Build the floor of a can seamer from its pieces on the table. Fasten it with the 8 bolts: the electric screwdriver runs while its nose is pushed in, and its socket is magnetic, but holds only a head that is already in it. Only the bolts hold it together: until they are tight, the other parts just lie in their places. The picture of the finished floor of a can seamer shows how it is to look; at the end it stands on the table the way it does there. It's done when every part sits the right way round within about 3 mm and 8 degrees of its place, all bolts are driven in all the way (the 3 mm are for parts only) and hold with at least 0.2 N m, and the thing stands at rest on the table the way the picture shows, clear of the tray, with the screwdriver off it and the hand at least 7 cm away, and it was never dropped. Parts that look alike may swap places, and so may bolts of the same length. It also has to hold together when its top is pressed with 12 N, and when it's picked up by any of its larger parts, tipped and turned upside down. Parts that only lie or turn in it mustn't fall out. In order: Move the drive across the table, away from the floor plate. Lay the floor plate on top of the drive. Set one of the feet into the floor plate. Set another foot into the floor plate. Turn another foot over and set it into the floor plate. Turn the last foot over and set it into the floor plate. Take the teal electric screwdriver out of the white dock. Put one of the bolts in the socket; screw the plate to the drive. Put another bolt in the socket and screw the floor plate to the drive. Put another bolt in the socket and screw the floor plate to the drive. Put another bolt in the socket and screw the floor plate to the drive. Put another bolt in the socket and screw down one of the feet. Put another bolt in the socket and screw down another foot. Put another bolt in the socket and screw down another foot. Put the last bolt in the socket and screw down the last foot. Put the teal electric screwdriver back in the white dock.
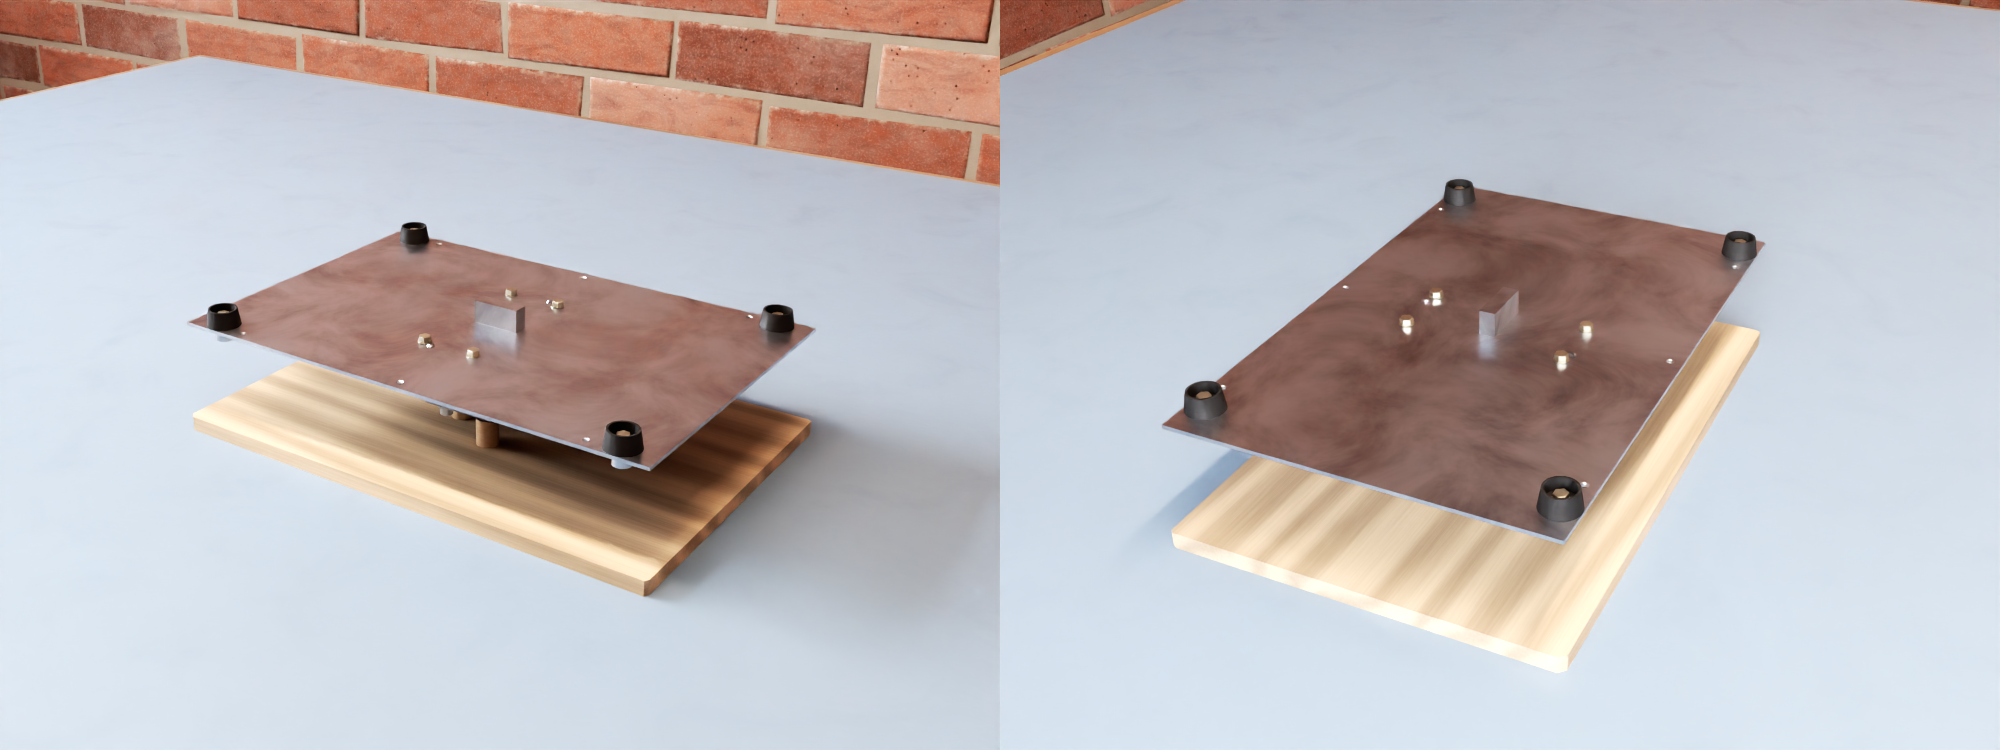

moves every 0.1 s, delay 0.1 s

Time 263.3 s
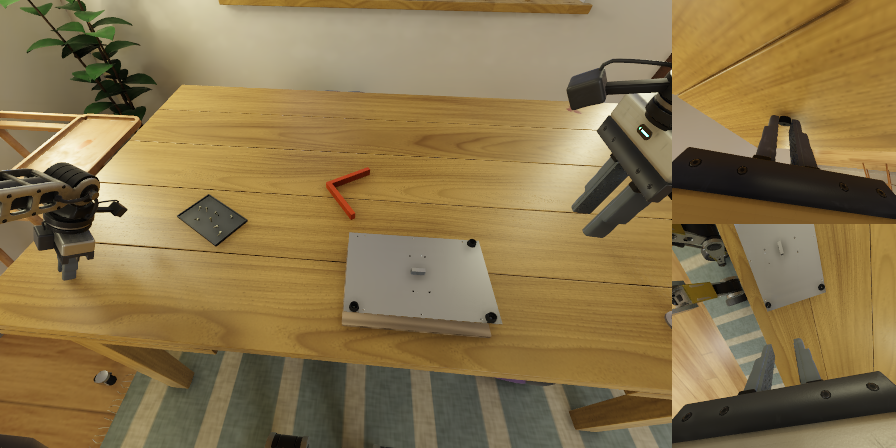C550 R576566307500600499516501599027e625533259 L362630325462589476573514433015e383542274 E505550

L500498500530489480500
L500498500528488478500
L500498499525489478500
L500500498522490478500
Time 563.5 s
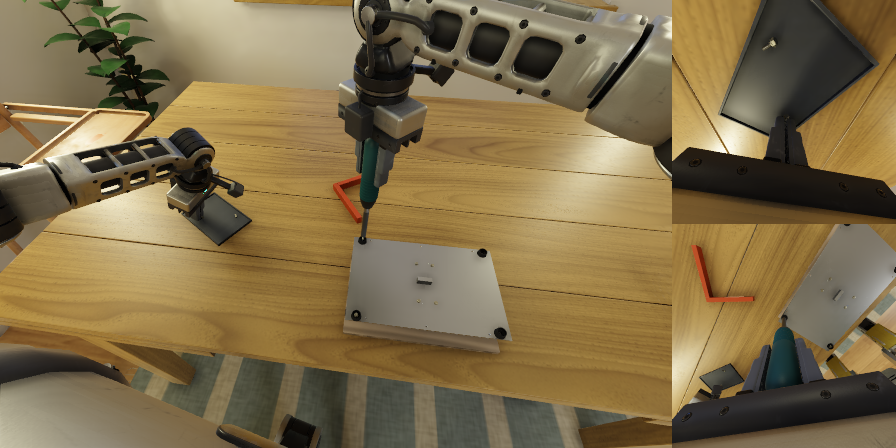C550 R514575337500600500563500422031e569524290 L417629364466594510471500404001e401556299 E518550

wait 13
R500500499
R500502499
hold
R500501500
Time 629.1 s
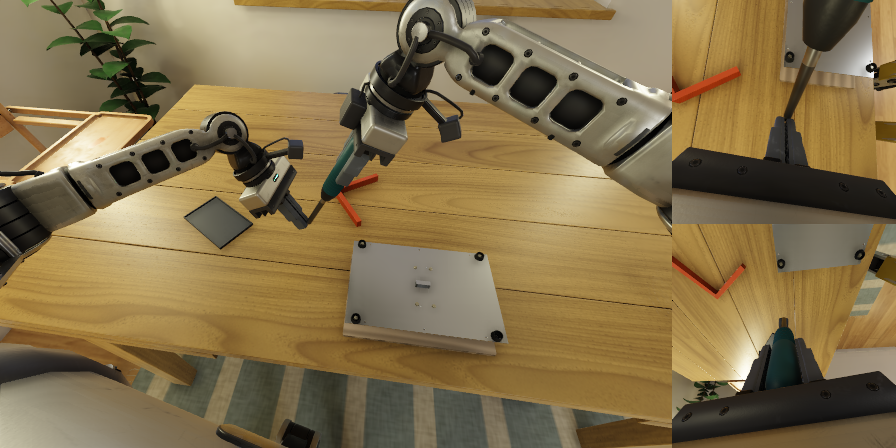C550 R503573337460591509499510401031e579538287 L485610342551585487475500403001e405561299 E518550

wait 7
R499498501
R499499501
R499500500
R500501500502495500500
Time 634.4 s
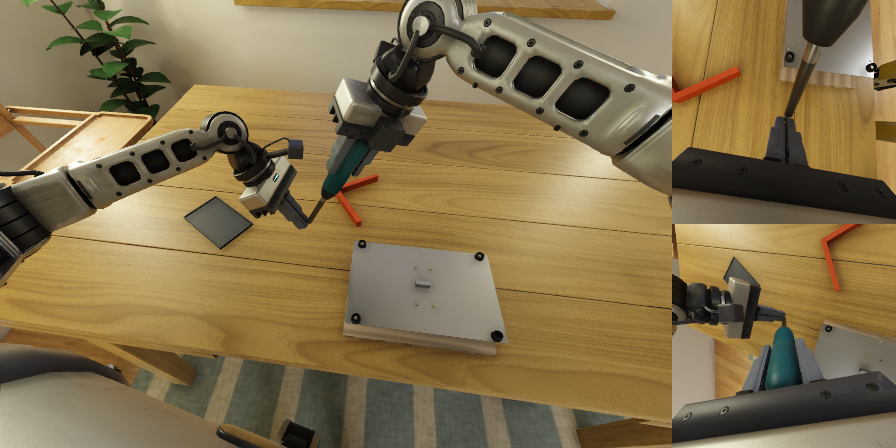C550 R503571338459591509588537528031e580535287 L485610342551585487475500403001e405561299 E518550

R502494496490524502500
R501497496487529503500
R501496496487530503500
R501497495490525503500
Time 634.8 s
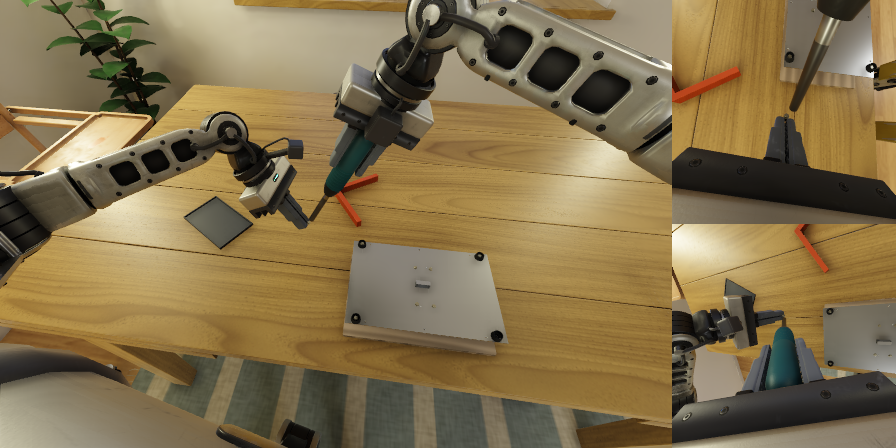C550 R504569336459591510590542485031e582534286 L485610342551585487475500403001e405561299 E518550

R500497496493518502500
R501499498496509502500
hold
hold
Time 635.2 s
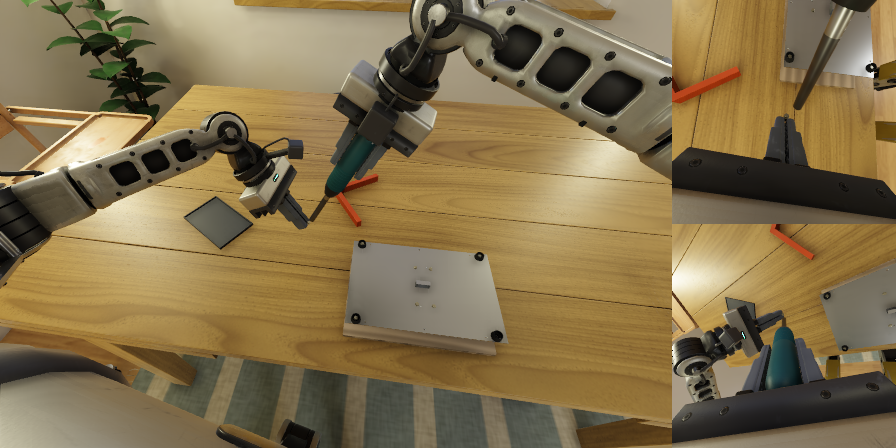C550 R505569335459591511585542468031e583534286 L485610342551585487475500403001e405561299 E518550

R499499500500500500500
hold
R500499500
hold
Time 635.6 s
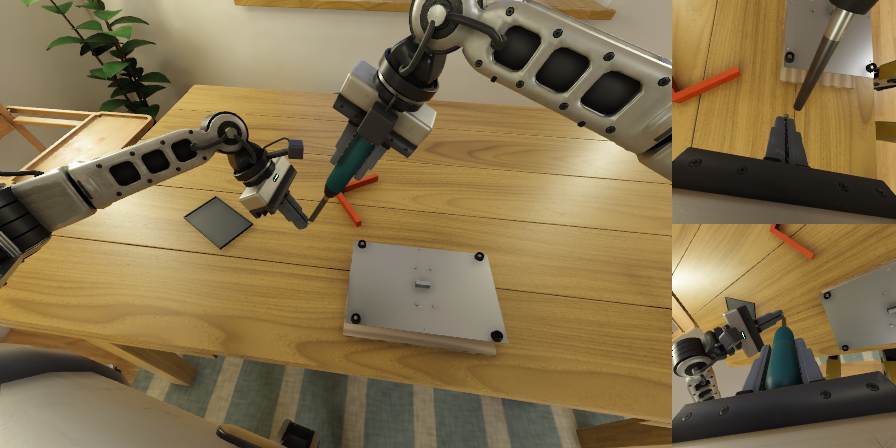C550 R504569335459591510585542468031e583534286 L485610342551585487475500403001e405561299 E518550

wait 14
R500501501501498500500
R497506505504492499500
R496509507508483498500
R498506506513471497500 L500501500
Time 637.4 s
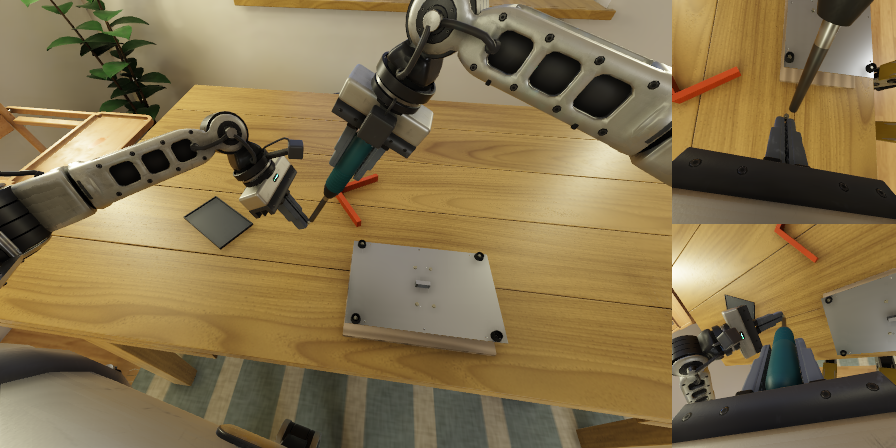C550 R503571337459591510589542482031e581535286 L485610342551585487475500403001e405561299 E518550

R499501502517464496500 L500500500
R498500500515469496500
R498501500510479497500
R499501500505490499500
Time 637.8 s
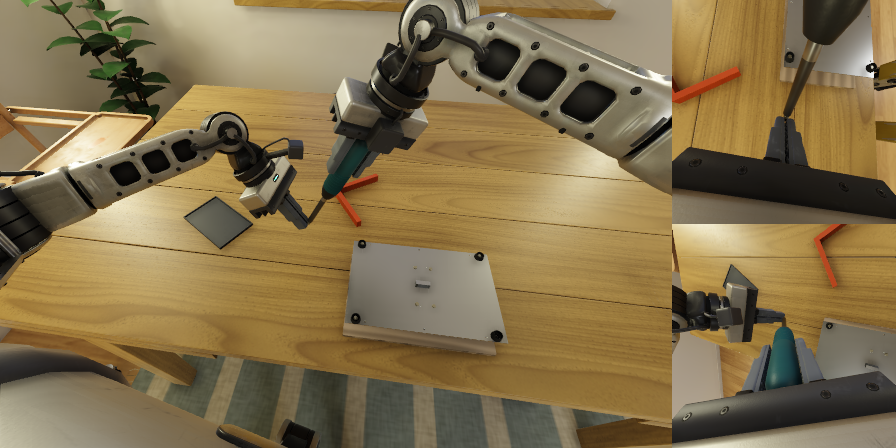C550 R503572338459591511589536529031e580535287 L485610342551585487475500403001e405561299 E518550

hold
hold
hold
hold
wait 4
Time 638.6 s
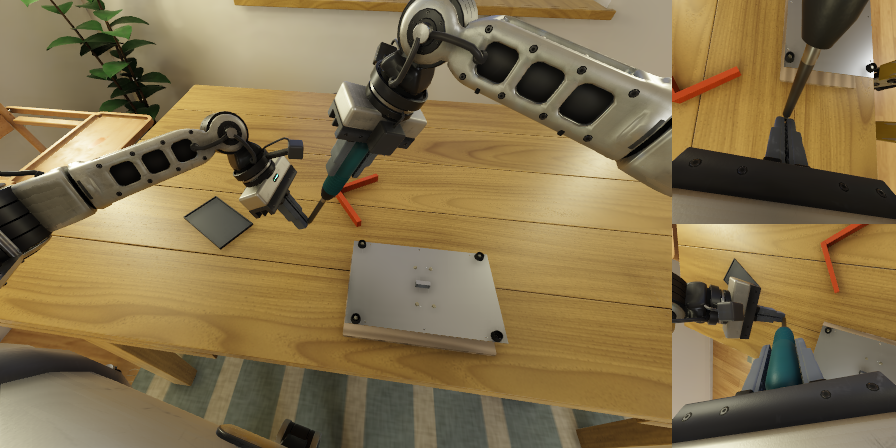C550 R503573337459591511588536532031e580535287 L485610342551585487475500403001e405561299 E518550

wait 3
R500500500
R500501500
R499502500
R500502501498503501500
R502501501495509502500
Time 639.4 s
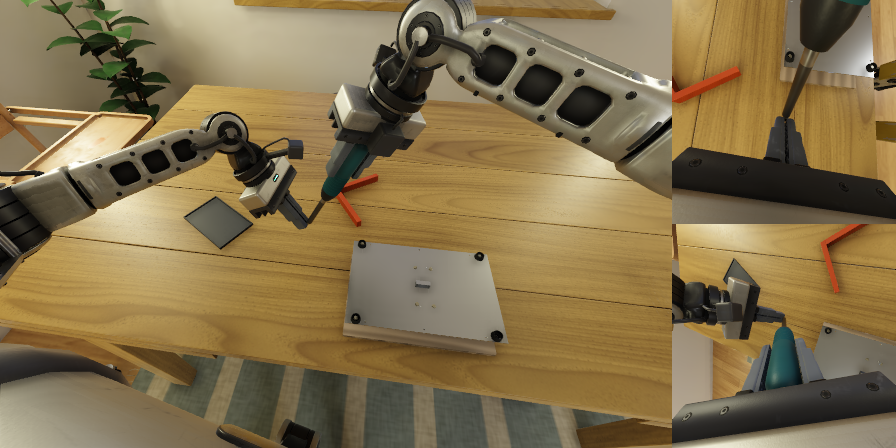C550 R503573338459591511588536530031e580536287 L485610342551585487475500403001e405561299 E518550

R501501500493514502500
R500500497493517502500
R498499497493517502500
R497499499493516502500
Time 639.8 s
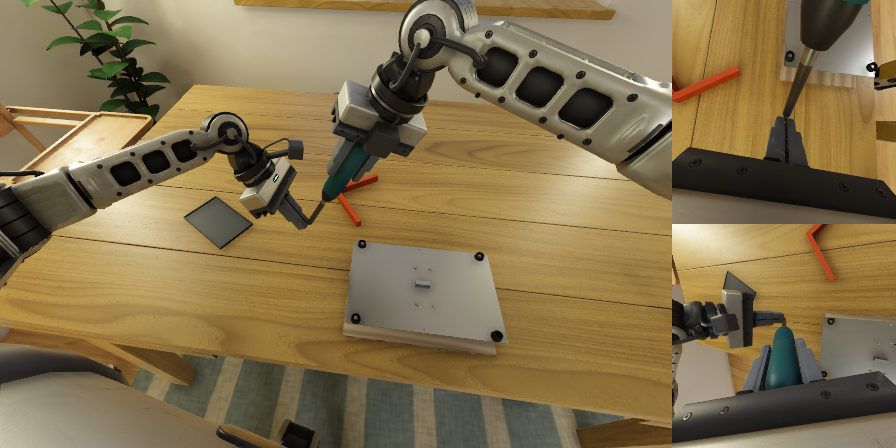C550 R503574337459590511591541505031e581536286 L485610342551585487475500403001e405561299 E518550

R497498502492516502500
R500500503492517503500
R502500502493517503500
R502501500493517502500
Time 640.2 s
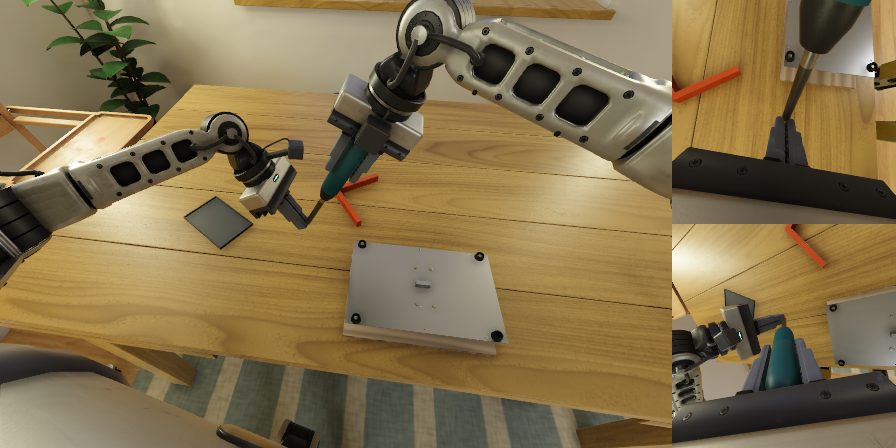C550 R503573338459590511587543477031e580536286 L485610342551585487475500403001e405561299 E518550

R501501499493516502500
R500501498493516502500
R500500499490521503500
R499500500485531504500
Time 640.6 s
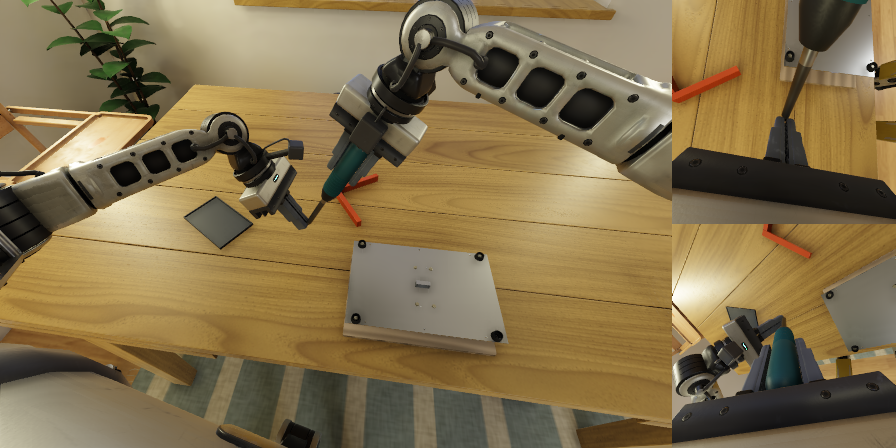C550 R503574337459590511578542454031e581536286 L485610342551585487475500403001e405561299 E518550

R498500500482539505500
R499500498482542506500
R499500498482542506500 L501498499500500499500
R500500500481542506500
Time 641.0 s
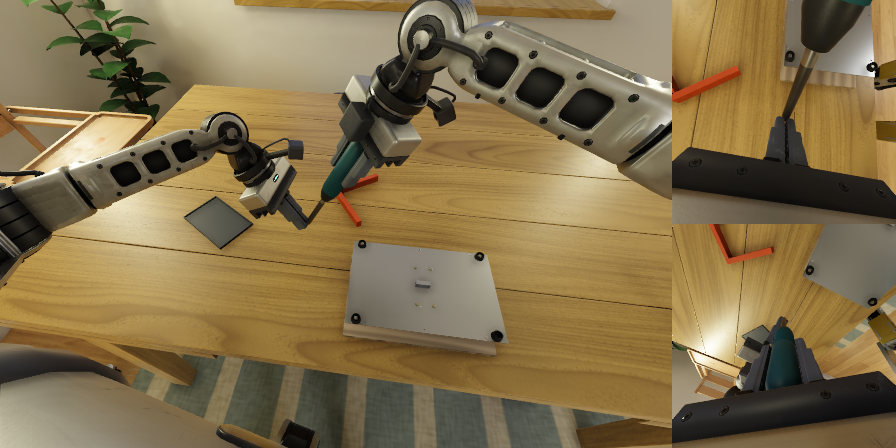C550 R503574337459590512528525407031e581536286 L485610342551585487475500403001e405561299 E518550

R500500501481540506500 L500499500
L500499500
R498500500500501500500
R499500500503494499500
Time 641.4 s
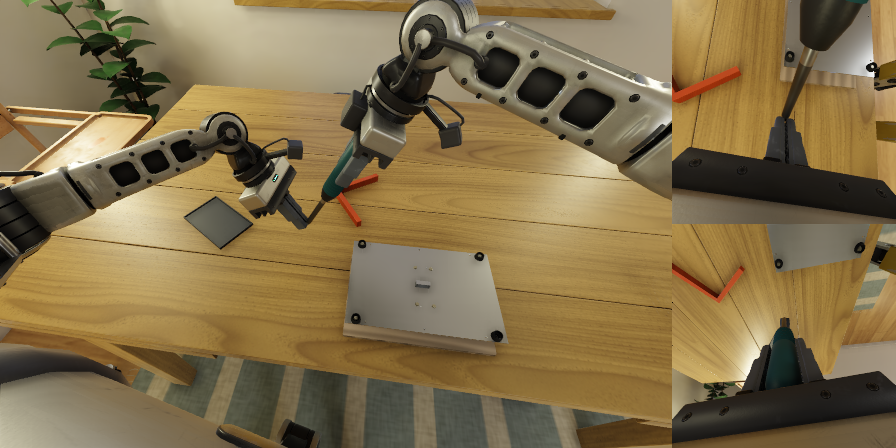C550 R503574337459591511495510401031e581536286 L485610342551585487475500403001e404561299 E518550

R500499500
hold
R500499500
hold
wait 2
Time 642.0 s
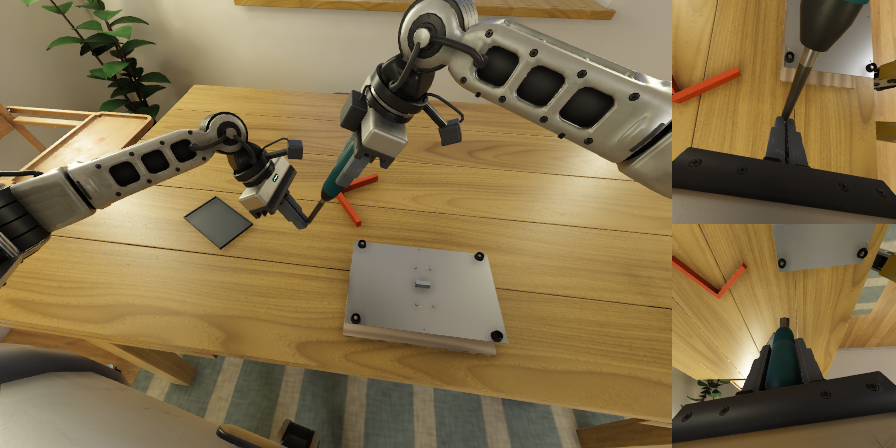C550 R503573337459591511498512401031e581536286 L485610342551585487475500403001e405561299 E518550

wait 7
R500499499
hold
R499500499
R499501499502496500500
R499501498505490499500
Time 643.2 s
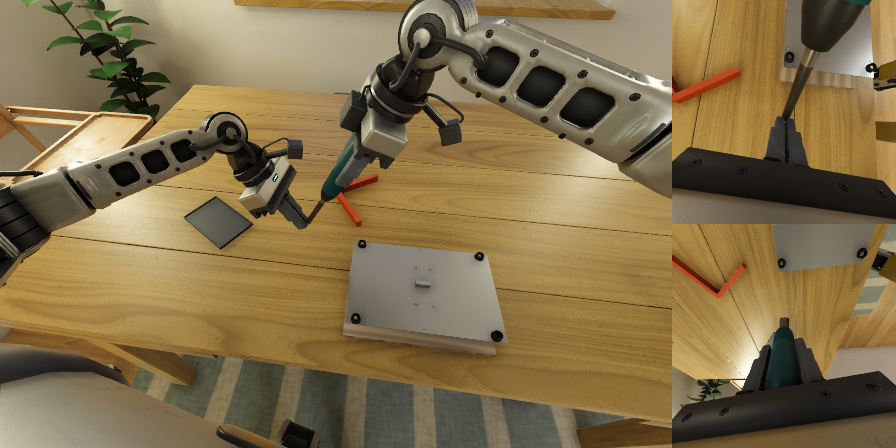C550 R503573337459591512499512401031e581536286 L485610342551585487475500403001e404561299 E518550

R499500498507485498500
R499499501507483498500
R499499503507483498500
R500500502508484498500
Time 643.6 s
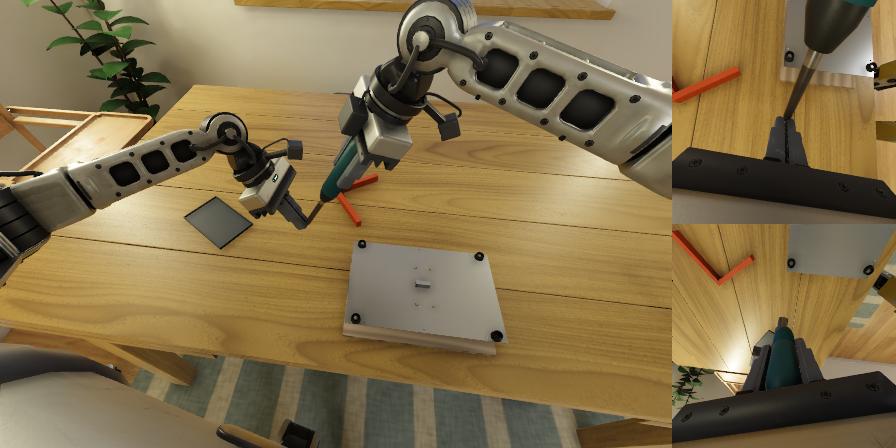C550 R502573337459591511521521405031e580536287 L485610342551585487475500403001e405561299 E518550

R501500501508484498500
R502501500508483498500
R502501499508483498500
R500501497508484498500
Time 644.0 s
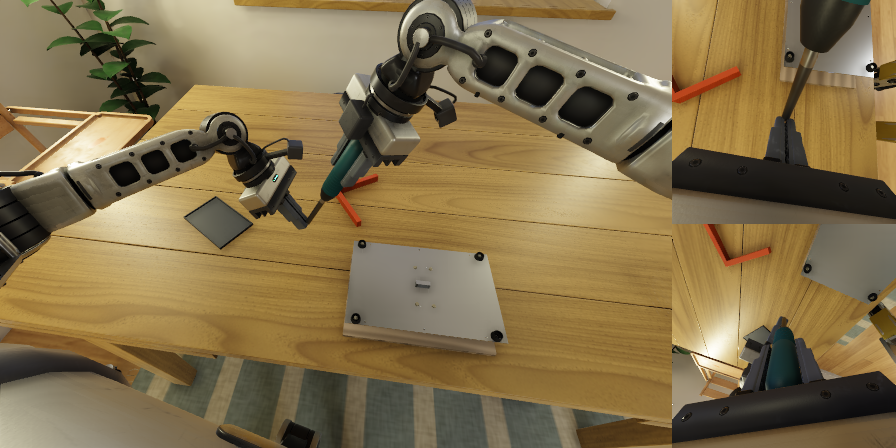C550 R503573337459590511545531416031e581536286 L485610342551585487475500403001e405561299 E518550

R499500499507484498500
R499500501507483498500
R498500501509479497500
R498500501514469496500
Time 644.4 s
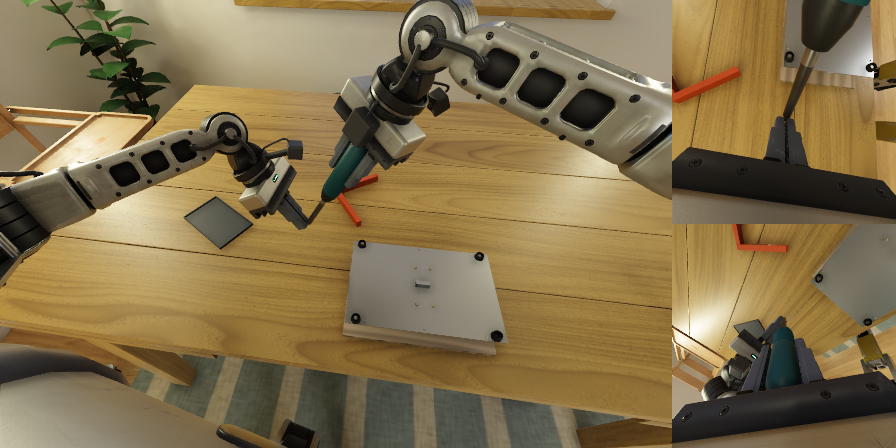C550 R503574337459590511565538434031e581536286 L485610342551585487475500403001e405561299 E518550

R500500500518461496500
R499499500519458495500
R500499501519458495500
R500499500519458495500
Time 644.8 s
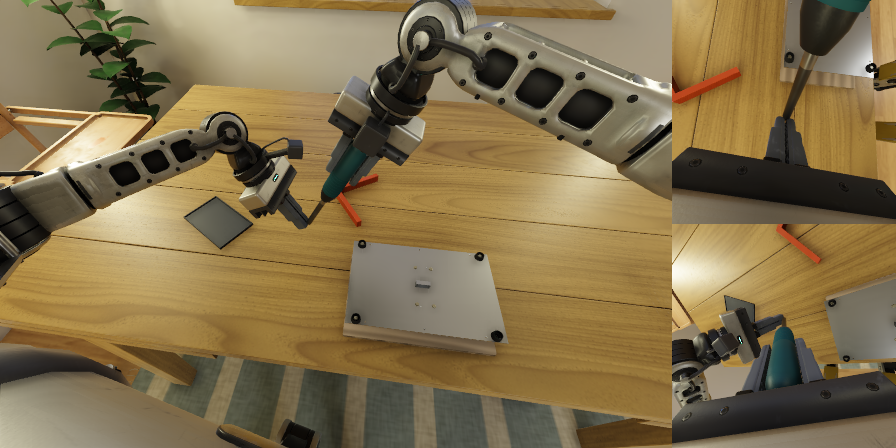C550 R502574337459591511591542492031e580536287 L485610342551585487475500403000e404561299 E518550

R500499500518460495500
R500500499511477497500
R499500500501499500500
R500499500497507501500
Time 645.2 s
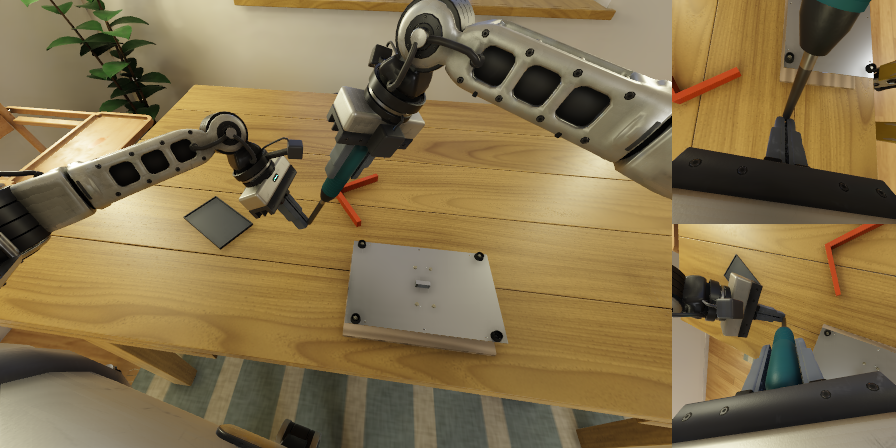C550 R502574337459591511586534539031e580536287 L485610342551585487475500403001e405561299 E518550

R501498500
hold
R501498500
hold
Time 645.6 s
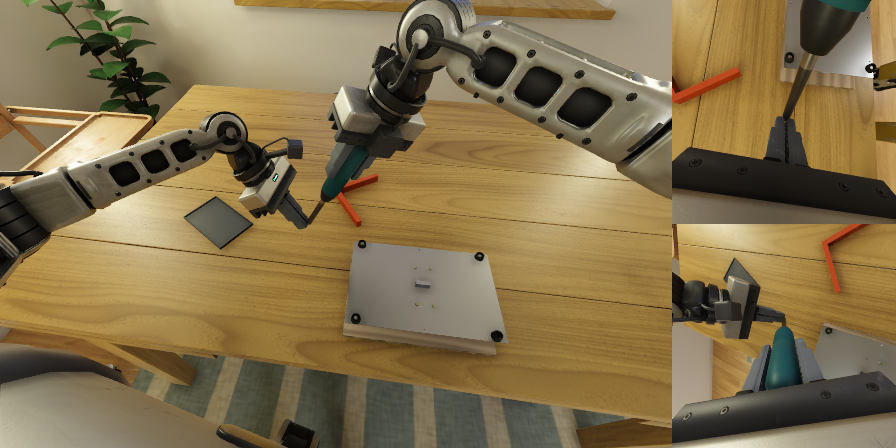C550 R502574337459590511588536533031e581536286 L485610342552585487475500403001e404561299 E518550

hold
Re500495500
hold
hold
hold
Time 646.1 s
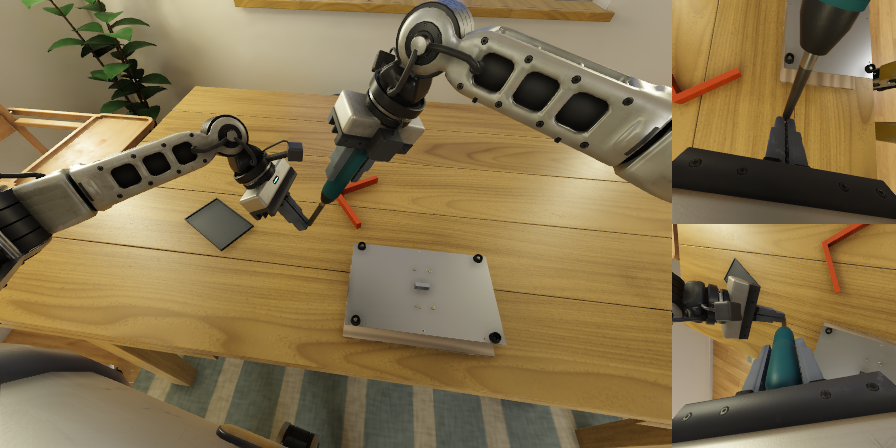C550 R502575337459590511588536533031e581536286 L485611342552585487475500403001e405562299 E518550

hold
hold
hold
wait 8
R500499500 L500500500500500500515
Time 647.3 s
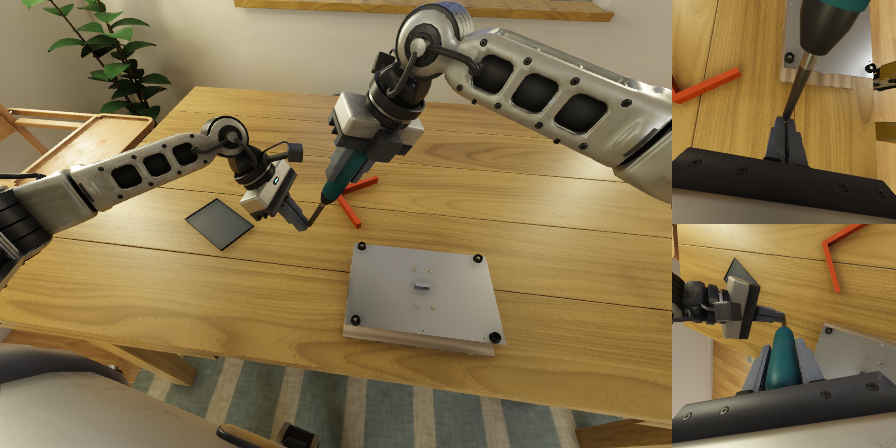C550 R502575337459590511588536532031e581537286 L485612342552585487475500403001e405562299 E518550

L500501500500500500510
hold
hold
hold
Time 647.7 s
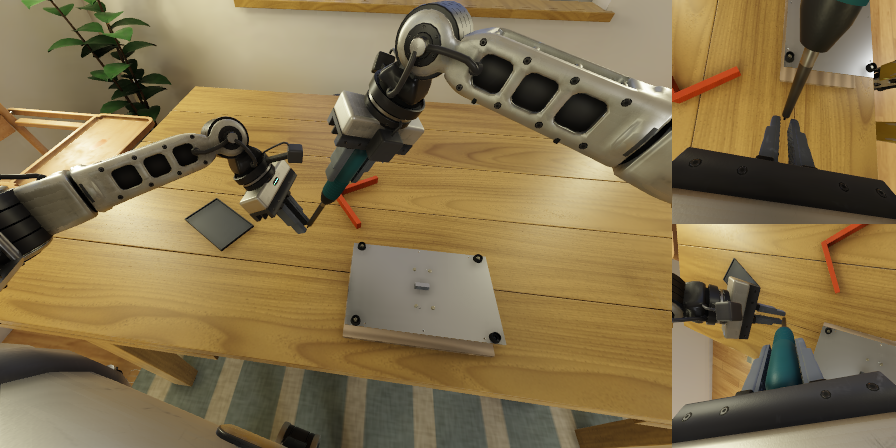C550 R502575337459591511588536532031e581536286 L485612342552585487475500403011e405562299 E518550

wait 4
R501497500
R503493500
R505490499
R505489498
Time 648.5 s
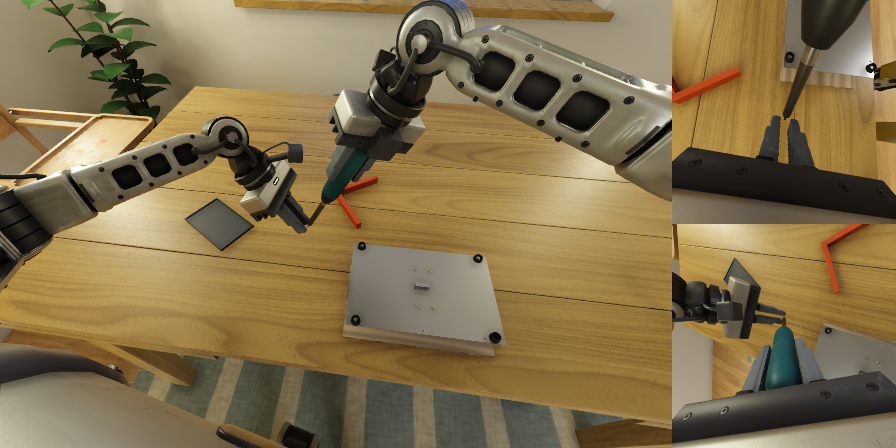C550 R503574337459591511588536532031e581535286 L485612342552585487475500403011e405562299 E518550

R503492498
R501496499
hold
hold
